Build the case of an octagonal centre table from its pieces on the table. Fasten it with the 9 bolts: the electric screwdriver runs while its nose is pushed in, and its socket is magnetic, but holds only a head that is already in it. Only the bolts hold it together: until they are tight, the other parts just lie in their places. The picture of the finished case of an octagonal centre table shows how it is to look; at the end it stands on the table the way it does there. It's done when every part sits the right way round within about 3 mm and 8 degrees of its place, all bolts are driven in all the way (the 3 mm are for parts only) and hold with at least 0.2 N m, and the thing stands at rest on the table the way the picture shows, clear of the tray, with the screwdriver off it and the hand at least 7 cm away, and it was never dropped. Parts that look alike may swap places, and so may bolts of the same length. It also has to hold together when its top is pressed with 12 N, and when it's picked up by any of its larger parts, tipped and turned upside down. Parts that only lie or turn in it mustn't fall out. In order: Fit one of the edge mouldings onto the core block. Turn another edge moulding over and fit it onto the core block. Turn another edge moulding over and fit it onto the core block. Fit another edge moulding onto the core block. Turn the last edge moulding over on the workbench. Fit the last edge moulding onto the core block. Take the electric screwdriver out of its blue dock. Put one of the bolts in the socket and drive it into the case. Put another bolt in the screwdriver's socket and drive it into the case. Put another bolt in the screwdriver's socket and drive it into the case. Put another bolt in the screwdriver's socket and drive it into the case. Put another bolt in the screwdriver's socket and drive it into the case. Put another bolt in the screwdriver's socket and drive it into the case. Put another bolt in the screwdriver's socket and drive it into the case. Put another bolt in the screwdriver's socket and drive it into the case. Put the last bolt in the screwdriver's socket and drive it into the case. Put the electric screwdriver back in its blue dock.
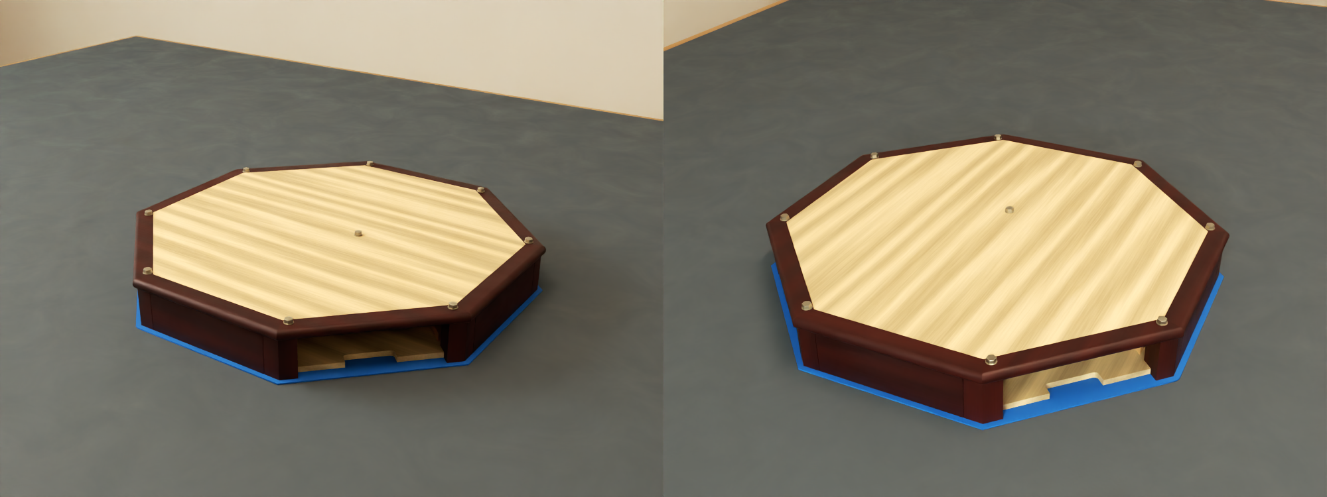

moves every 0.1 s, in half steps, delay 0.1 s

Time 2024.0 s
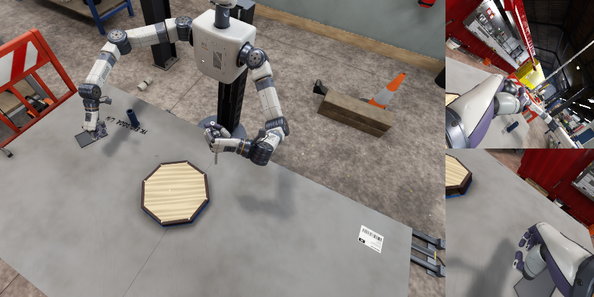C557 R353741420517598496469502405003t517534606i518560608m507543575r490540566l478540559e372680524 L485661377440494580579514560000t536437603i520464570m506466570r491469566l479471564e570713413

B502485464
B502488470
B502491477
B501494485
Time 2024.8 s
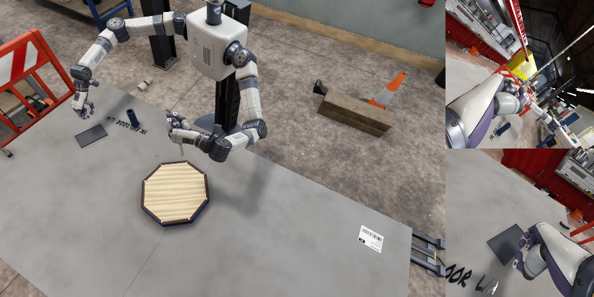C557 R332741447517598494456502410003t517534606i518560608m507543575r490540566l478540559e365680547 L456661386452494587586514549000t536437603i520464570m506466570r491469565l479471564e545713410

L501498503
hold
Li501492487
hold
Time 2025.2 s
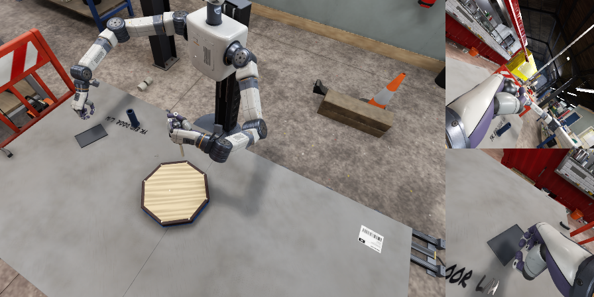C557 R332741447516598494456502410003t517534606i518560608m507543575r490540566l478540559e366679547 L456661386452494587586515549000t536437603i520464570m506466570r491469565l479471564e545714410

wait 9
Ll500488482
hold
Li500492486
hold
hold
hold
hold
hold
Ll499488483
Li501492487
hold
hold
hold
hold
hold
R507500497500498500500 L492498504
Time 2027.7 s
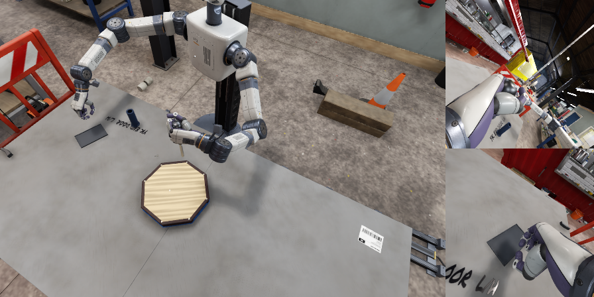C557 R332741447516598494456502410003t517534606i518560608m507543575r490540566l478540559e365679547 L456661386452494587586515549000t536437603i520464570m506466570r491470565l479471564e545714410

R524504489500494500500 L475494512
R549506477500488500500 L450492525
R573506462500482500500 L423494541
R589504451499478497500 L407496551
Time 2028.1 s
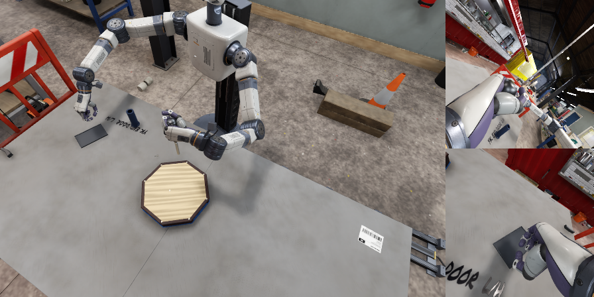C557 R338741444517598495461502408003t517534606i518560608m507543575r490540566l478540559e366680546 L450660389452494587586515549000t536437603i520464570m506466570r491470565l479471564e542714410

R596504445499476497500e508500462 L404498555
R599504443500476500500 L413500548
R600504446500476500500 L433500537
R604506447499476497500 L456500524
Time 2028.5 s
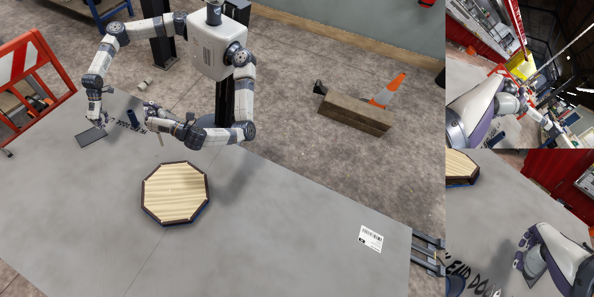C557 R357742433518598498476502403003t517534606i518560608m507543575r490540566l478540559e367680539 L432660399452494588586515548000t536437603i520464570m506466570r491470565l479471564e532716410

R603508448499474497500e517508449 L478498512
R603508448498474499500 Li502492486e503494499
R602506447500476500500
R602508447500476500500
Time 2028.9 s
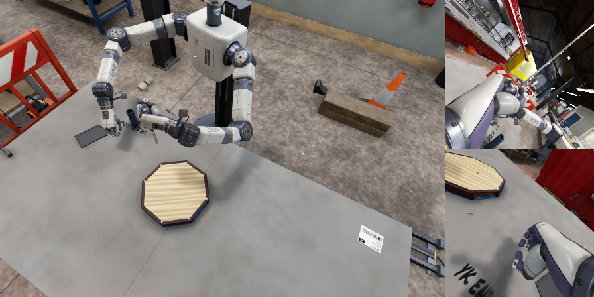C557 R378744423519598501493502400003t517534606i518560608m507543575r490540566l478540559e370682529 L427660401452494587586515549000t536437603i520464570m506466570r491470565l479471564e528716410

R602510447500476500500
R602510447499476497500
R602514447499476497500
R602524447499474497500e552524431 Li501492487
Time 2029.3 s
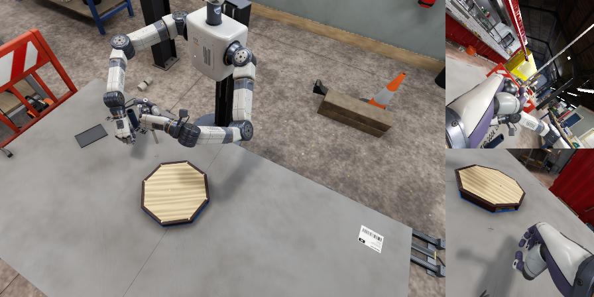C557 R398746412520598504510503401003t517534606i518560608m507543575r490540566l478540559e377684517 L428660401452494587586515549000t536437603i520464570m506466570r491470565l479471564e529716410

R596540448498474499500 Lr498490488
R582554456500476500500 L502500501
R566562465500480500500
R547560476498484499500 Lm499488489
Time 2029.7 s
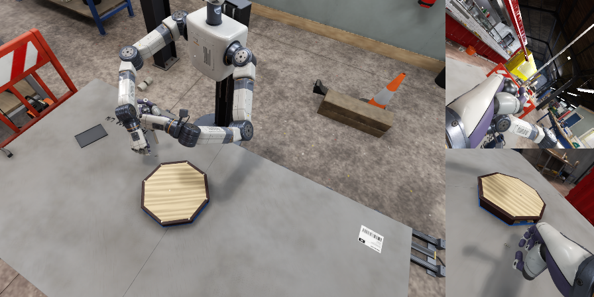C557 R415754403519598508527503404003t517534606i518560608m507543575r490540566l478540559e388691504 L428661401452494587586515549000t536437603i520464570m506466570r491470565l479471564e529716410

R527552489
R511540498
R502522501499500502500 Lr499489489
hold
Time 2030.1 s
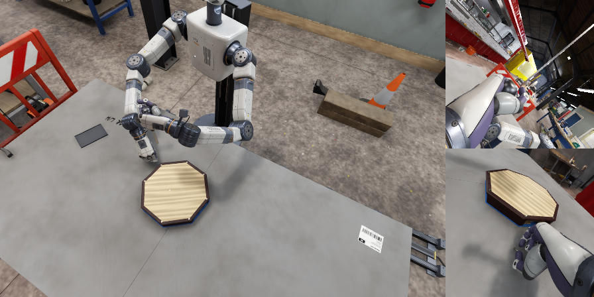C557 R420764401519598508532502405003t517534606i518560608m507543575r490540566l478540559e396699499 L428661401452494587586515549000t536437603i520464570m505466570r491470565l479471564e529716410

hold
hold
Lm500489488
hold
Li501492486
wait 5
Lm500488489r499489489
hold
Ll499488484
Li500492487
hold
hold
hold
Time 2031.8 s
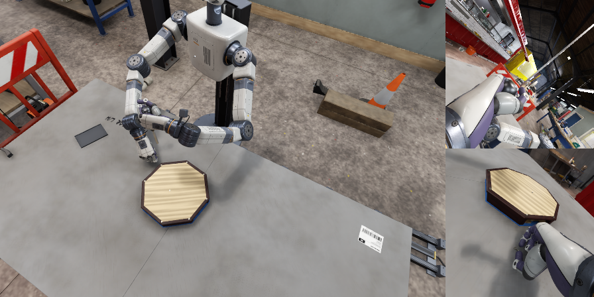C557 R420764401519598508532502405003t517534606i518560608m507543575r490540566l478540559e397699499 L428661401452494587586515549000t535437603i519464570m505465570r491469566l478471564e529716410

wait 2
R499500502500506500500 Li501492486
R499500502500512500500
R498504503500512500500 Lm501489488l499489483
R501506503
R502506501
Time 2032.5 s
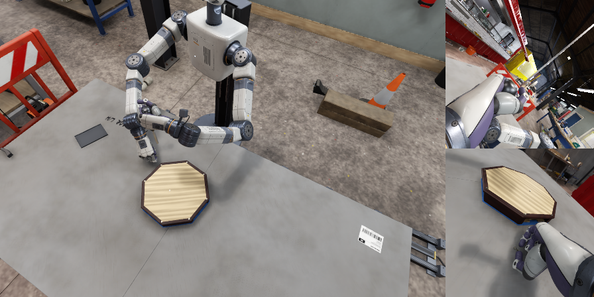C557 R420765401519598507526502404003t517534606i518560608m507543575r490540566l478540559e395699500 L428661401452494587586515549000t535437603i520464570m506465570r491469566l478471564e529716410

Lm500489488
hold
Lr499490488
Rt501499501i500501500
Ri499501500
hold
Ri499501500 Ll500488483
L500498500i502492487
Rt500504500i500496500 Lm499489488
hold
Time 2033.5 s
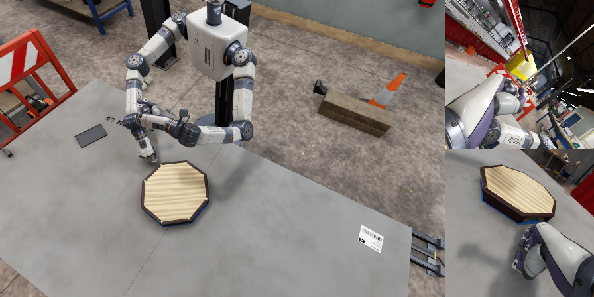C557 R420765401520598507526502403004t517534606i518561608m507543575r490540566l478540559e395699500 L428661401452494587586515549000t536437603i520464570m506466570r491470565l479471564e529716410

Ri501495500
Ri501495500
Ri501495500
Rt500502500i500496500
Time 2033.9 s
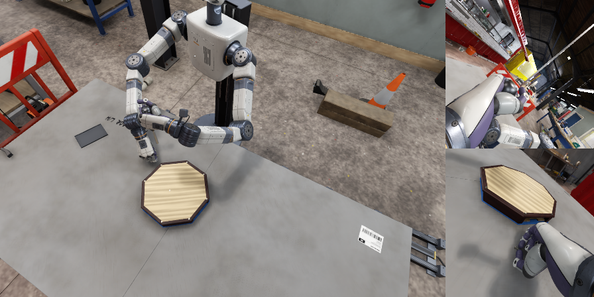C557 R420765401520598507526502403000t517537606i519555608m507543575r490540566l478540559e395699500 L428661401452494587586515549000t536437603i520464570m505466570r491470565l479471564e529716410

Ri500497500 Li501492487
Rt500503500
Rt500501501
Rt500501499i500498499m500500499r500500499
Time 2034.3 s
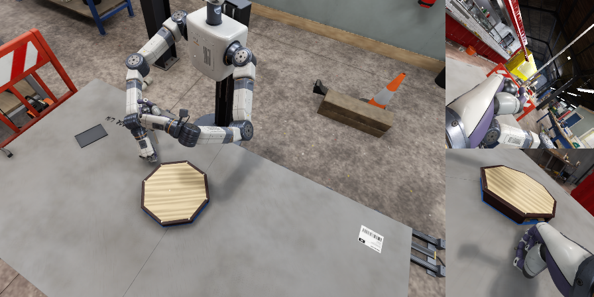C557 R420765401520598507526502403000t517539606i519552608m507543575r490540566l478540559e395699500 L428660401452494587586515549000t536437603i520464570m505466570r491470565l479471564e529716410

R499502502t501503498i501496497m500500497r500500497l501500498
R499496502 Lm500488489
R499488502i501495497m500500497r500500497l501500497e494486498
R500482500t500504498m500500497r500500497
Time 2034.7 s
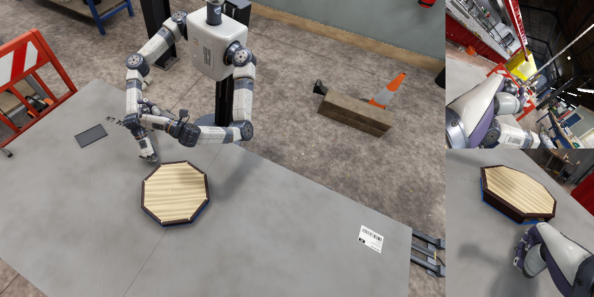C557 R420765401520598507526502403000t518539606i519552608m507544572r490540564l479540558e395699500 L428661401452494587586515549000t536437603i520464570m505466570r491470565l479471564e529716410

R498480499m500500497r500500497l500500498
Rm500500497r500500497l500500498 Lr499489489
Rm500500497r500500497l500500498
Rm500500497l500501498
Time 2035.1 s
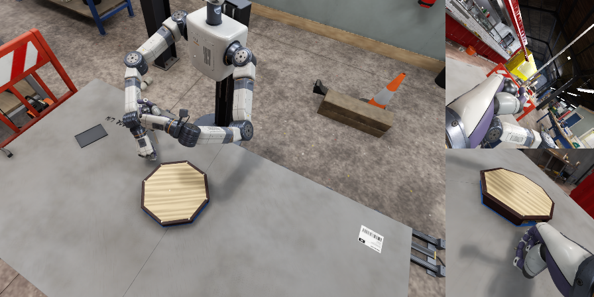C557 R420762401519598507526502403000t518539606i519551608m507544569r490540560l479540555e394696500 L428661401452494587586515549000t536437603i520464570m505465570r491470565l479471564e529716410

Rm500500497r500501498l500501498
Rm500500497r500501498l500501498 Lm500489488l499489483
Rl500501498
Rm500501498r500501499 Li500492486
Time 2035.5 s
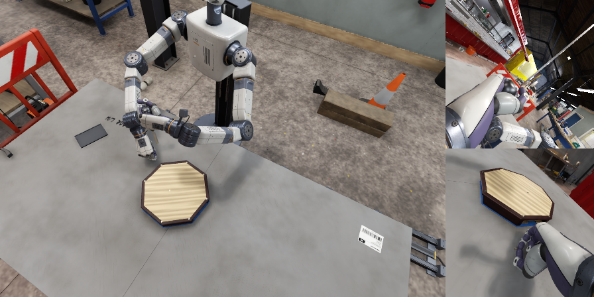C557 R420762401520598507526502403000t518539606i519551608m507544565r490541558l479541552e394696500 L428661401452494587586515549000t536437603i520464570m505465570r491469566l479471564e529716410

Rl500501499
Rr499501499
Rr499501499
Rr499502499
hold
Rr500501500 Li501492486
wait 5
Ll500488482
hold
hold
R502498501
R499486502501502491500
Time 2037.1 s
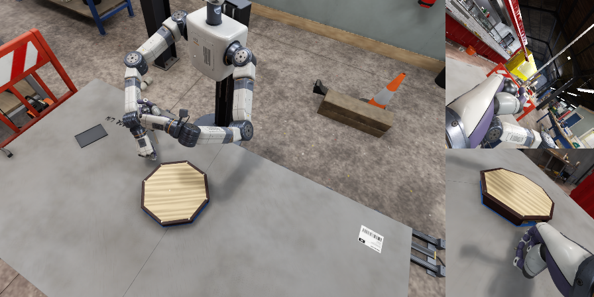C557 R420762401520598507526502403000t518539606i519551608m507545563r490543556l478542551e394696500 L428661401452494587586515549000t536437603i520464570m505466570r491469565l479471564e529716410

R495470504502504482500
R491464506503506471500
R490464508501506465500 Ll499488483
R487466508504506462500 Li502492487
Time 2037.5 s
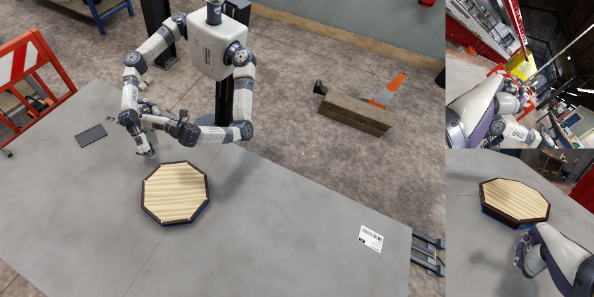C557 R420756402533594507523500403000t518539606i519551608m507545563r490543556l478542551e393697501 L428661401452494587586515549000t536437603i520464570m505466570r491469565l479471564e529716410

R488464507504506462500
R493466507505506460500
R490466508505506460500
R490466508503508459500
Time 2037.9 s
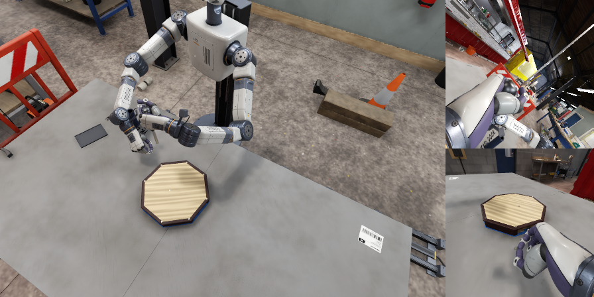C557 R418749403557582508518497402000t518539606i519551608m507545563r490543556l478542551e392700504 L428661401452494587586515549000t536437603i520464570m505466570r491469565l479471564e529716410

R490466508502508461500
R492466509504508462500 Li501492486
R492466509505506460500
R493466507505506460500
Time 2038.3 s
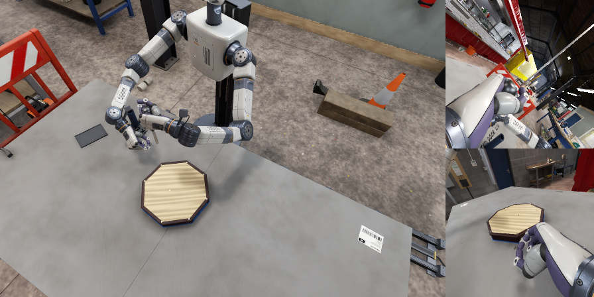C557 R417742405577564506512495401000t518539606i519551608m507545563r490543556l478542551e392704505 L428661401452494587586515549000t536437603i520464570m505466570r491469565l479471564e529716410

R495468508503506459500
R495468508502506461500e499512509
R492468509504508462500
R493466507504508462500
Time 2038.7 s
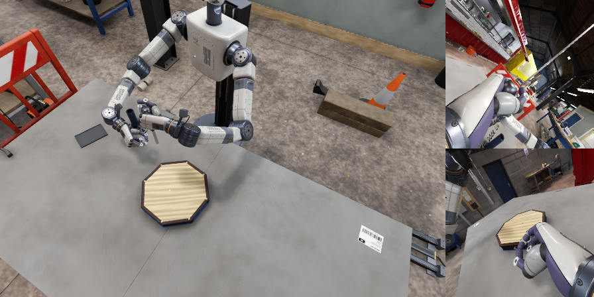C557 R416735406591540503506494400000t518539606i519551608m507545563r490543556l478542551e393707506 L428661401452494587586515549000t536437603i520464570m505466570r491469565l479471564e529716410

R495468508505506460500
R496468507503506459500
R496470507503506459500
R495470508504508462500e509534515
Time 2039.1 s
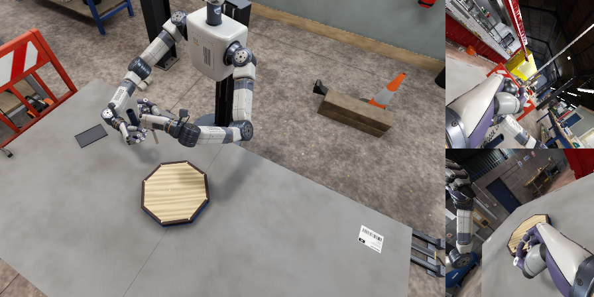C557 R415727407599514499500496400000t518539606i519551608m507545563r490543556l478542551e393710508 L428661401452494587586515549000t536437603i520464570m505466570r491469565l479471564e529716410

R495470508504506462500
R495470508504506462500 Li500492487
R500472507502506463500
R499482504501506477500
